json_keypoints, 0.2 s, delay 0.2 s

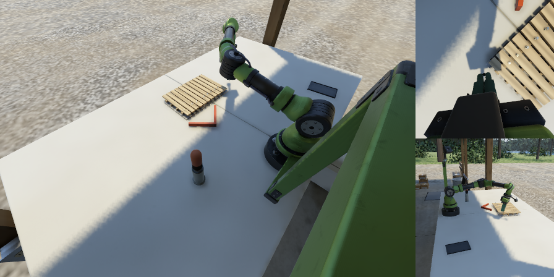R 454 -201 838, -20 13 -97, 60 80 -1, 6. Camera 29 445 1297, 40 -44 -80, -74 -67 0
{"arm": {"points": [477.1, -216.7, 954.7, 445.8, -211.5, 838.3, 461.5, -190.7, 837.9]}}

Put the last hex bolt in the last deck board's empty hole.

{"arm": {"points": [520.5, -195.1, 936.3, 480.3, -179.6, 823.8, 492.5, -163.4, 823.5]}}
